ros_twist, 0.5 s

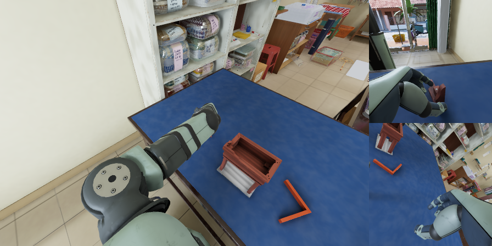R 525 -501 1082, 0 1 -100, 71 71 0, 26, tips 13 13 105, 12 66 106, 5 36 62, -8 34 55. L 417 435 789, -20 68 -71, 96 28 0, 27, tips 13 -12 105, 13 -66 105, 5 -37 62, -8 -34 55. Base. Head 48 48. Camera 108 57 1437, 44 50 -74, 75 -67 0

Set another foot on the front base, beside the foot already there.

right_twist: {linear: {x: 0.000, y: 0.000, z: 0.000}, angular: {x: 0.00, y: 0.00, z: 0.00}}
right_gripper: {position: 0.026}
right_thumb: {thumb_x: 0.000, thumb_y: 0.000, thumb_z: 0.000}
right_index: {index_x: 0.000, index_y: 0.000, index_z: 0.000}
right_middle: {middle_x: 0.000, middle_y: 0.000, middle_z: 0.000}
right_ring: {ring_x: 0.000, ring_y: 0.000, ring_z: 0.000}
left_twist: {linear: {x: -0.002, y: 0.008, z: -0.008}, angular: {x: 0.00, y: 0.00, z: 0.00}}
left_gripper: {position: 0.016}
left_thumb: {thumb_x: 0.000, thumb_y: -0.014, thumb_z: 0.000}
left_index: {index_x: 0.000, index_y: 0.012, index_z: 0.000}
left_middle: {middle_x: 0.000, middle_y: 0.000, middle_z: 0.000}
left_ring: {ring_x: 0.000, ring_y: 0.000, ring_z: 0.000}
cmd_vel: {linear: {x: 0.000, y: 0.000}, angular: {z: 0.000}}
head: {pan: 0.00, tilt: 0.00}
